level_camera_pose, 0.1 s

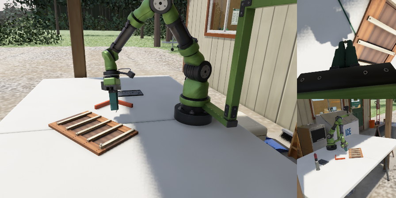R -138 327 824, 10 95 -30, -10 -29 -95, 6. Camera 382, 1 33 94, 100 -2 0
R466582456510595470490471405006

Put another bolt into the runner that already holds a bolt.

R471582444526593473476479405000
